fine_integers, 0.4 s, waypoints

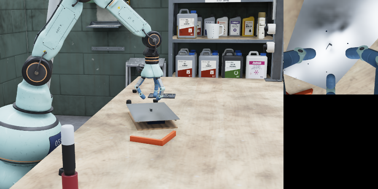R 414 156 862, 0 -1 -100, 94 34 0, 59, tips 0 -37 139, 32 19 139, -32 19 139. Base. Camera 687 -1530 1244, -18 96 -21, 98 18 -1
41381,15570,86214,17958,25701,-40,5874,0,-3727,13875,3249,1852,13946,-3234,1885,13937,0,0,0

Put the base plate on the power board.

41402,15568,85904,17962,25710,-57,4200,0,-2880,13397,2299,1302,13246,-2285,1335,13237,17,-10,-1
